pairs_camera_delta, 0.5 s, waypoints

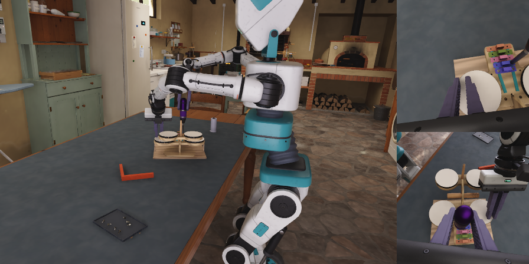R -79 -127 1499, -8 94 -34, -100 -6 7, 35. L -204 12 1496, -8 68 73, 99 0 11, 12. Base. Camera 1311, 4 -96 -29

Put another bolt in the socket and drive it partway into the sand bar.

R: position x=+0 y=+8 z=+2 rotation rx=-0.1 ry=-0.1 rz=-0.1 grip=-10 | L: position x=+0 y=+5 z=+1 rotation rx=-0.3 ry=+0.1 rz=-0.2 grip=-1 | base forward=+0 left=+0 turn_left=+0.0
